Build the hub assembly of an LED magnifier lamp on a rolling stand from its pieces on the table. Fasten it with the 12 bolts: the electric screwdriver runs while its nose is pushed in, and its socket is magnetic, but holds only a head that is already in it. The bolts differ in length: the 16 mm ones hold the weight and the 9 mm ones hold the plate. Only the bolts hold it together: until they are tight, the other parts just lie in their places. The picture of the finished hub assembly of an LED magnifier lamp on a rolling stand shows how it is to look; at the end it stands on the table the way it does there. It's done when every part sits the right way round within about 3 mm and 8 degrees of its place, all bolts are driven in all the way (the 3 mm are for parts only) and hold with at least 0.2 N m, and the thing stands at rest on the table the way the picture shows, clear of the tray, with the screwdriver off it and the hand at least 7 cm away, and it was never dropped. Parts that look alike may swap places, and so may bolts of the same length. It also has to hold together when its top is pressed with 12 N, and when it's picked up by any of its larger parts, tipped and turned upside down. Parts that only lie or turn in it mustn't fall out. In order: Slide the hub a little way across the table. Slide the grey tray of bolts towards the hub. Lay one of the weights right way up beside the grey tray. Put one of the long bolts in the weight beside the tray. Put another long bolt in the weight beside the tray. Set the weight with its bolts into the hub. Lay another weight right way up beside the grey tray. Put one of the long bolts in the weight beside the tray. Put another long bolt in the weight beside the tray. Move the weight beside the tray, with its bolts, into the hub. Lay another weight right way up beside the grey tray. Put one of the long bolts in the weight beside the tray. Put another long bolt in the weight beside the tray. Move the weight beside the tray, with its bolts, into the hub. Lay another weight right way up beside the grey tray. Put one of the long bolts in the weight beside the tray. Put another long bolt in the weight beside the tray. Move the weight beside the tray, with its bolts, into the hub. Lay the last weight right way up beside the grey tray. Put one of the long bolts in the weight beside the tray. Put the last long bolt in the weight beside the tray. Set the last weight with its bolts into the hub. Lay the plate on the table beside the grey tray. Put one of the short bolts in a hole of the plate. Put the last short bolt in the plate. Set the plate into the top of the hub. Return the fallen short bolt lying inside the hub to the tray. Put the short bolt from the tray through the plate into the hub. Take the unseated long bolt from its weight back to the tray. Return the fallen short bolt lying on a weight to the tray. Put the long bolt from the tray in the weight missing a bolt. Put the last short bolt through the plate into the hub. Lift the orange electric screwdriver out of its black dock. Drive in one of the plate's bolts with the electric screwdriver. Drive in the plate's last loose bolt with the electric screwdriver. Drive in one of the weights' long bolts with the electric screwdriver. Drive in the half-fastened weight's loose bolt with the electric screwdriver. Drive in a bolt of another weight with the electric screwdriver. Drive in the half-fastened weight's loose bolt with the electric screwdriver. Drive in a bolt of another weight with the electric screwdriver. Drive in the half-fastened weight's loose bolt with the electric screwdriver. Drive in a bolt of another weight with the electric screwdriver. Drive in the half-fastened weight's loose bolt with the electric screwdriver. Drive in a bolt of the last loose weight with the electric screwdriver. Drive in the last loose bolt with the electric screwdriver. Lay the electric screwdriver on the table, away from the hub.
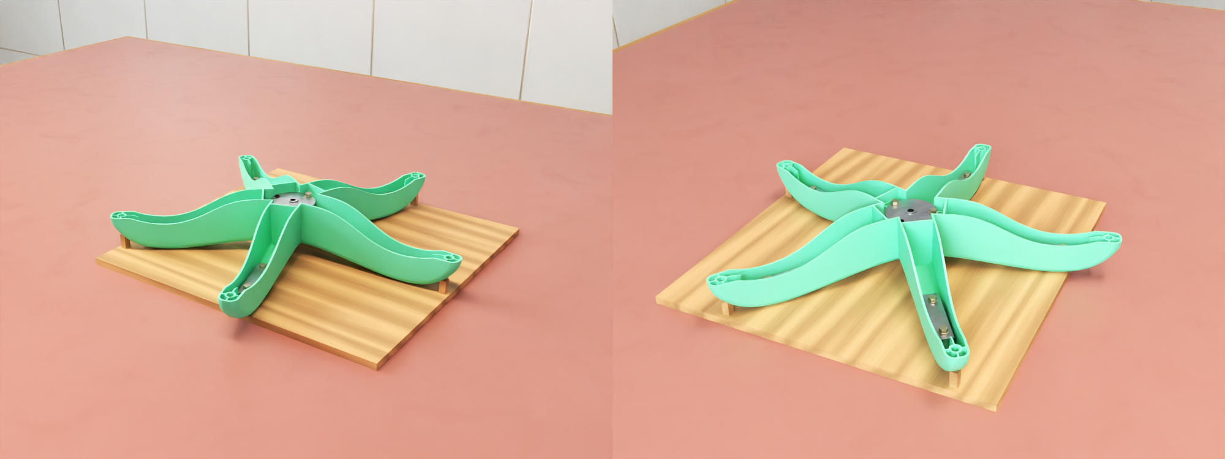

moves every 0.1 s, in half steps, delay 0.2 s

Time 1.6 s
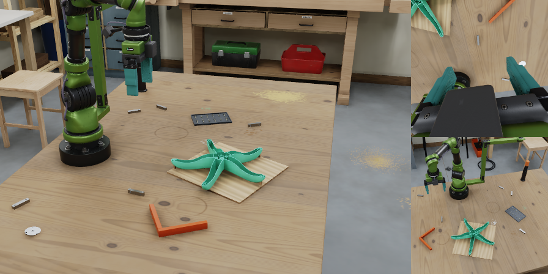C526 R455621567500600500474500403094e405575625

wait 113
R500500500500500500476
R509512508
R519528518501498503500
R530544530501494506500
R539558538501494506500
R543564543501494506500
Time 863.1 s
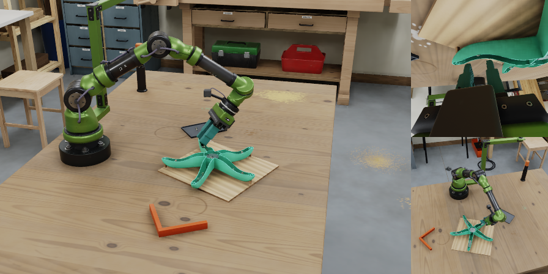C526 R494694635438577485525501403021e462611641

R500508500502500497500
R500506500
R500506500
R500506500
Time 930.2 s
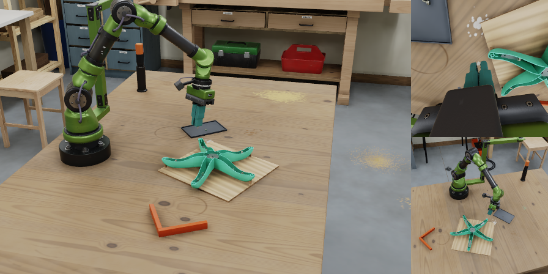C526 R491686650489599488564498423006e436585642

R507506471512526482500
R507508468511526481500
R507510468511526481500
R508510470509526479500
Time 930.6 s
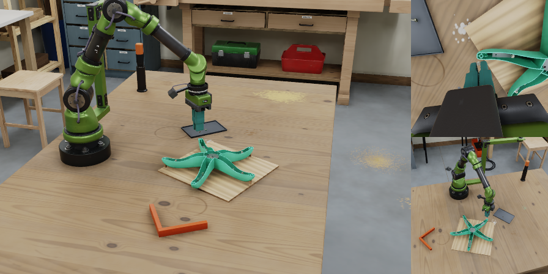C526 R493688643504600501545499411006e430582636

R507510471509524479500
R506508477507520483500
R504506483505514489500
hold
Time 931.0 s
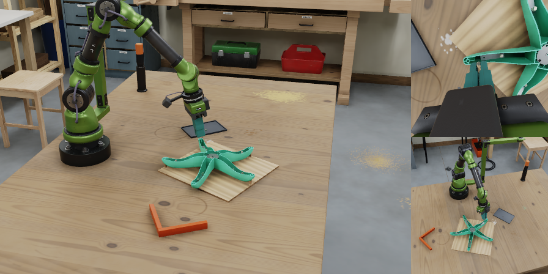C526 R494690637518598505529500404006e427580634

R499502497500502500500
R500500500
hold
hold
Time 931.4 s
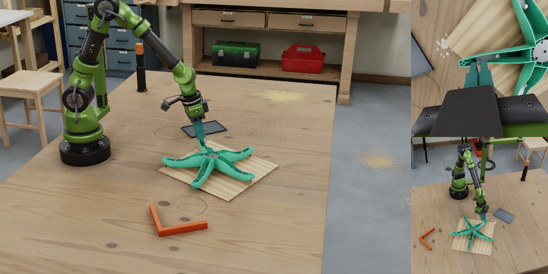C526 R495691635521598505524500403006e426580633

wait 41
R500502500
R500512500
R500526500
R500528500
R498522499
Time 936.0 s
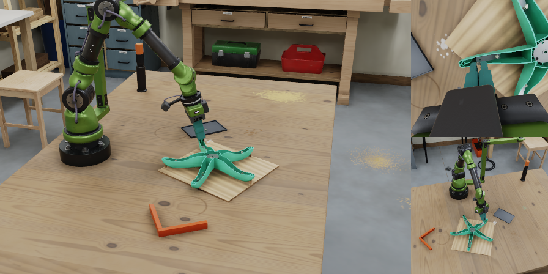C526 R495692636521598505525500403006e427580633

R498514499
R500510500
R500506500
R500506500
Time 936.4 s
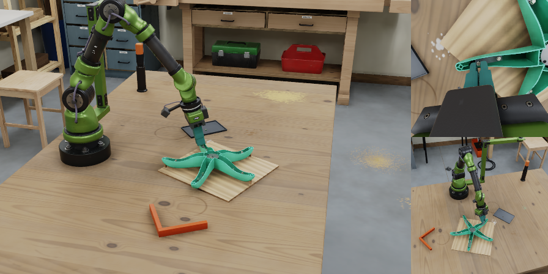C526 R495697635521598505525500403006e431582633

hold
hold
hold
hold
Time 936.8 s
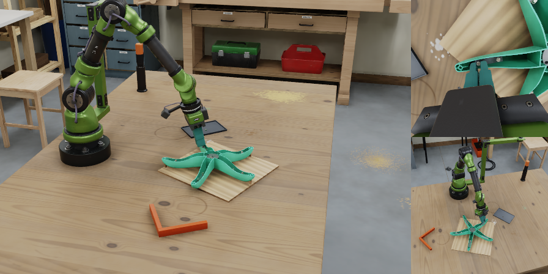C526 R495697635521598506525500403006e431582633

hold
hold
hold
hold
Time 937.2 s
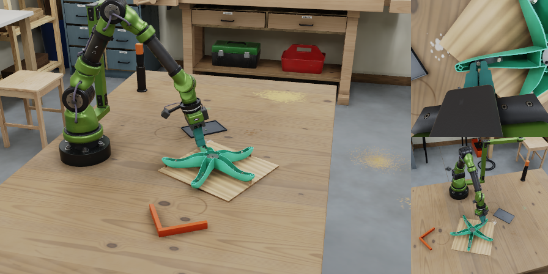C526 R495697635521598506525500403006e431582633

hold
R501504498
hold
R498502499
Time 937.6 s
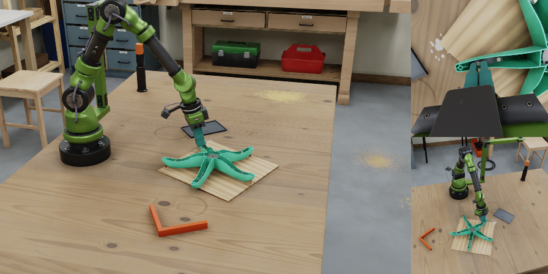C526 R495697635521598506525500403006e431582633

hold
hold
R499504502
hold
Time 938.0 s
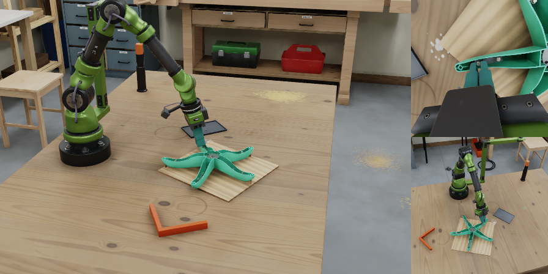C526 R495697635521598506525500403006e431582633

R501502503
hold
R503502502
hold
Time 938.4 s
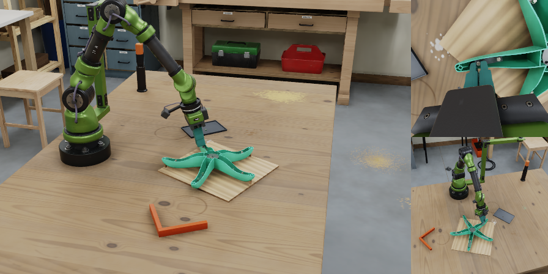C526 R495697635521598505524500403006e431582633

R504504501
R503502499
R504502498
hold
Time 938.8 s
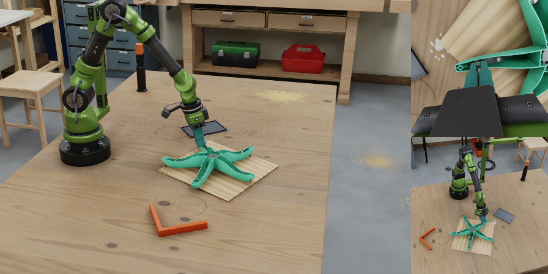C526 R495697635520598505525500403006e431582633

R502502497
R501502498
R498502499498498499500
hold
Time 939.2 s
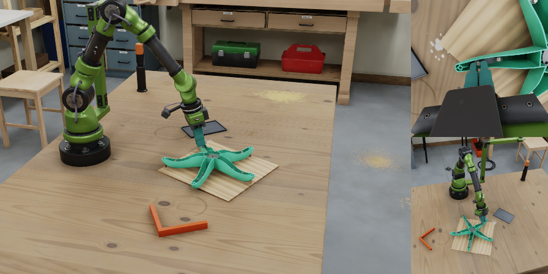C526 R495697635521598506525501403006e431582633

hold
R498502499500500500500
R496502499
R494502498
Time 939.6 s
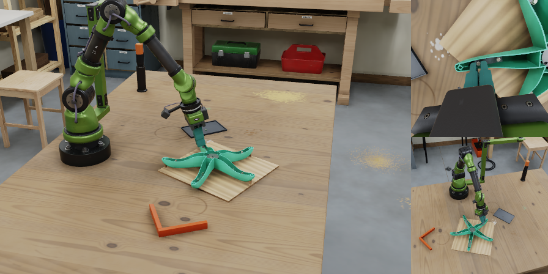C526 R495697635521598506525500403006e431582632

hold
R494504501
R495504504
hold
